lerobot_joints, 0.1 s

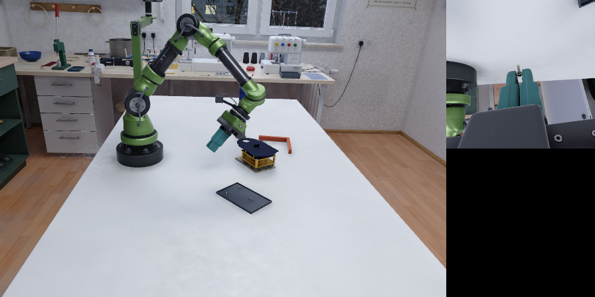R joints -11 32 -32 106 -39 94 -66, 261 -151 117, -62 -23 -75, 35 -94 -1, 6. Camera 222 -1189 571, 7 91 -41, 100 -5 4
{"j1.pos": -10.8, "j2.pos": 31.6, "j3.pos": -31.7, "j4.pos": 106.5, "j5.pos": -38.6, "j6.pos": 94.2, "j7.pos": -65.7, "grip.pos": 6}

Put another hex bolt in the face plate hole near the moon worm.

{"j1.pos": -8.2, "j2.pos": 37.6, "j3.pos": -32.5, "j4.pos": 100.2, "j5.pos": -37.9, "j6.pos": 108.7, "j7.pos": -65.5, "grip.pos": 0}
